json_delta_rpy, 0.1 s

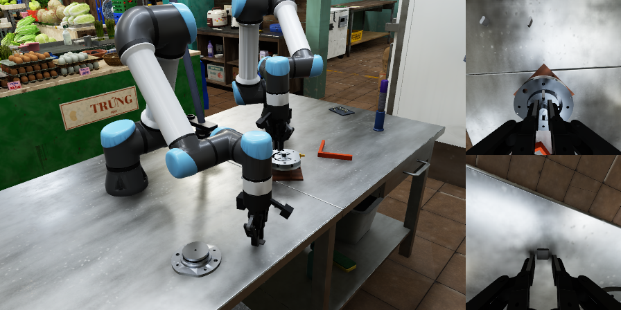R 620 -341 25, -1 0 -100, 35 -94 0, 27. L 421 -6 129, 2 0 -100, -100 6 -2, 13. Camera 1184 -959 673, -65 62 -43, 70 71 -4

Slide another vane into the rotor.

{"right": {"grip": 0.00}}
